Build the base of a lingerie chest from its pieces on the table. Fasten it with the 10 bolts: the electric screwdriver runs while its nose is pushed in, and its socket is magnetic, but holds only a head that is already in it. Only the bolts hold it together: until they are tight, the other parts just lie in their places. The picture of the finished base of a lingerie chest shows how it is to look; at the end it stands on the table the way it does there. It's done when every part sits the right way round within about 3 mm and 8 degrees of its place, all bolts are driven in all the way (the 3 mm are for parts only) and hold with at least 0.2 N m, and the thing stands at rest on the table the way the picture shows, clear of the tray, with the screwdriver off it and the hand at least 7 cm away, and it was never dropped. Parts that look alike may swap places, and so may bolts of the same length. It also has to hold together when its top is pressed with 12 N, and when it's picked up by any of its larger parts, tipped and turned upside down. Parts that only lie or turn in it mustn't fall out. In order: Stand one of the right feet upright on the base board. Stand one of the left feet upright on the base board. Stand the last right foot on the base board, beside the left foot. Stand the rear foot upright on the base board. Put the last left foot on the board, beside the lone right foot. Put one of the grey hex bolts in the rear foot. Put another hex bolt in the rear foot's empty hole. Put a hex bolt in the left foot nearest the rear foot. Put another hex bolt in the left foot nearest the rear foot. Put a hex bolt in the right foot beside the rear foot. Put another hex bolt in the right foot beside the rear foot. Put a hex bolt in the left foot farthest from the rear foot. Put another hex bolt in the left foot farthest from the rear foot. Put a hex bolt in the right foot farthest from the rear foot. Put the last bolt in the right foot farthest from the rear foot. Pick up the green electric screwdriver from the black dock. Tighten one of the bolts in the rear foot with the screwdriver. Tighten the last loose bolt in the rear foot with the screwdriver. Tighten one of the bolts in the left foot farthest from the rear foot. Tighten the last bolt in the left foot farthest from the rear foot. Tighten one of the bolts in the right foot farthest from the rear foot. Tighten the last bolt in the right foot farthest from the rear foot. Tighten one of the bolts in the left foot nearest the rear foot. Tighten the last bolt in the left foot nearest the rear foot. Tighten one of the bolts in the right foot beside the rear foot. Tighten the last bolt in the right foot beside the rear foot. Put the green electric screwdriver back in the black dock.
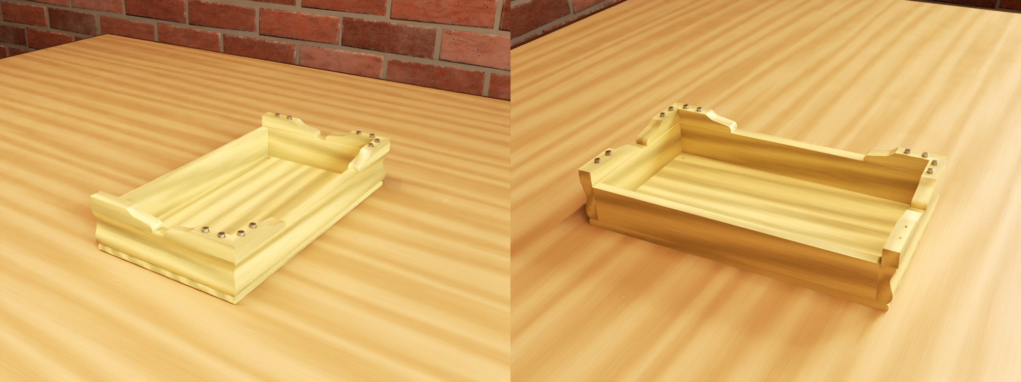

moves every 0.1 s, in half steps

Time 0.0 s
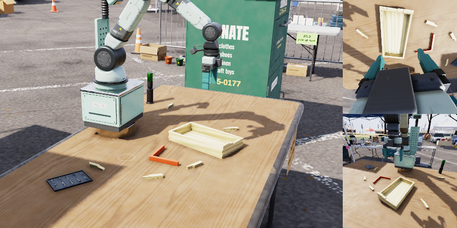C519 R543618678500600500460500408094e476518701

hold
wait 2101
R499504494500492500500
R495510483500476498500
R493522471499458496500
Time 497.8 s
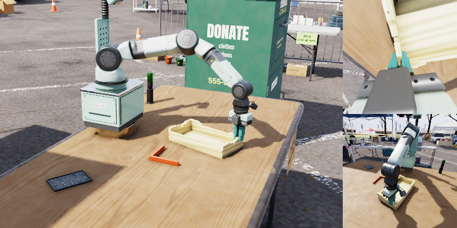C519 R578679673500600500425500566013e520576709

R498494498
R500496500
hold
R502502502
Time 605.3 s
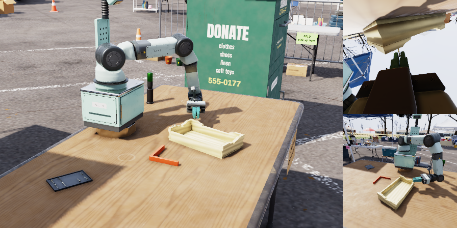C519 R533669721496510401600500496006e513588757

R500500500500500500500
hold
hold
hold
hold
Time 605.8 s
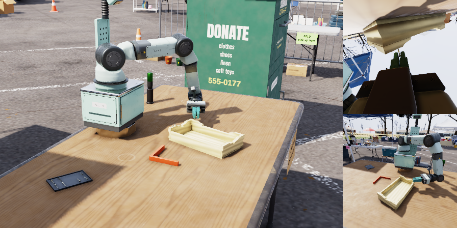C519 R533669721496510401600500496006e513588757

hold
hold
hold
hold
hold
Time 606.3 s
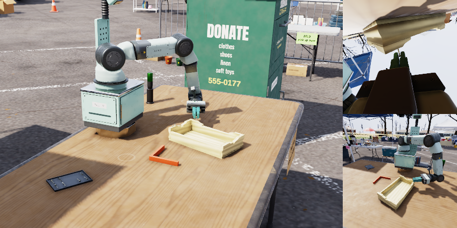C519 R533669721496510401600500496006e513588757

R498498500
hold
hold
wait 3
R500502502
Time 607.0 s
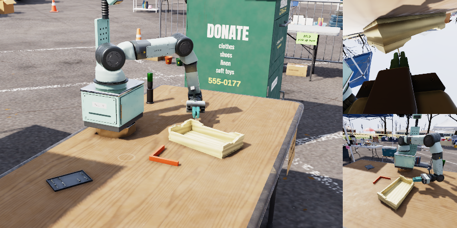C519 R533669721496510401600500496006e513588757

hold
hold
R498500500
R498500498
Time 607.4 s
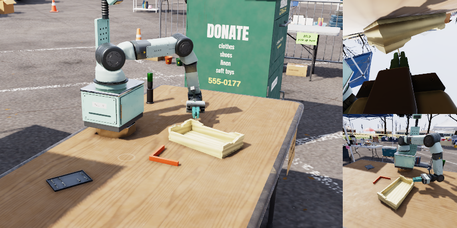C519 R533669721496510401600500496006e513588757

R500502498
R502502498
R502502500
hold
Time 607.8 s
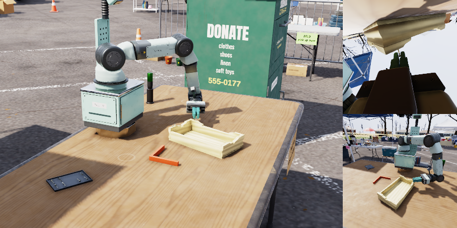C519 R533669721496510401600500496006e513588757

R500500502
R498500500
hold
R500502500
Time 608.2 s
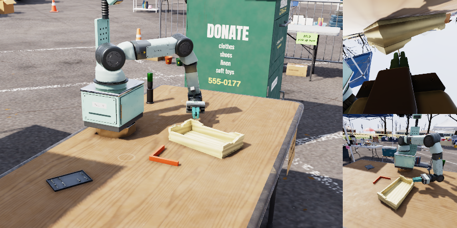C519 R533669721496510401600500496006e513588757

R500504500
R500504500
R500506500
R500510500
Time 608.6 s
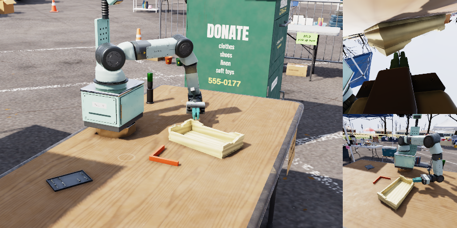C519 R533670721496510401600500496006e513589757

R500512498
hold
hold
R500500500
hold
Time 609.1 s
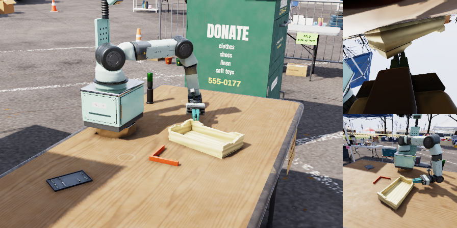C519 R533672721496510401600500496006e513591757

hold
hold
hold
hold
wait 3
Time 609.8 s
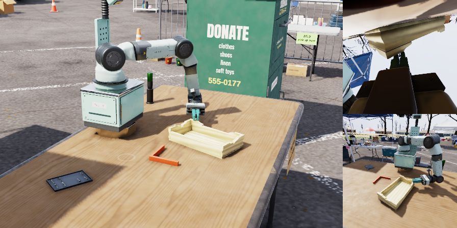C519 R533672721496510401600500496006e513591757

hold
hold
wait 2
R500500500500500500514
R500500500500500500504
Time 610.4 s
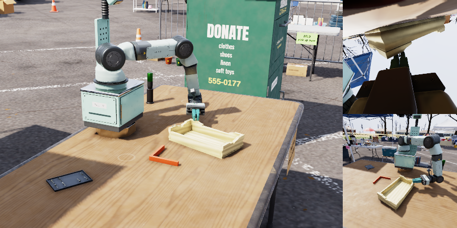C519 R533672721496510401600500496006e513591757

hold
hold
hold
hold
hold
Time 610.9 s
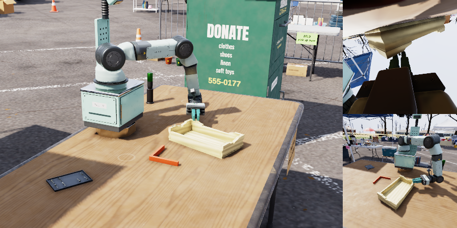C519 R533672721496510401600500496010e513591757

R501496504
R500492510
R500486514
R500478512
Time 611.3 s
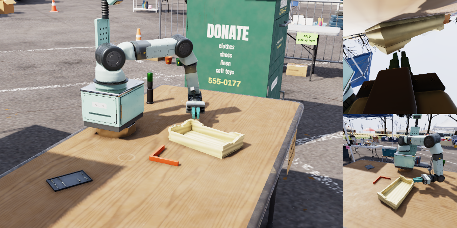C519 R533669723496510401600500496010e512589758

R497474492504506499500
R493472465510516498500
R488478435514526498500
R483486414520532497518
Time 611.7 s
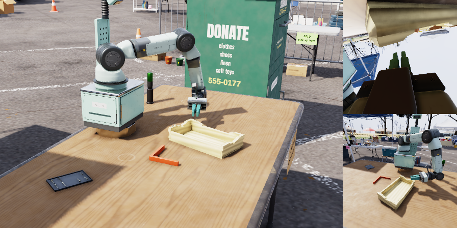C519 R531664713483518403598500482010e514581751

R479494404521536495500
R475496403521538495500
R469498404521538493500e510458395
R465500406521536491500
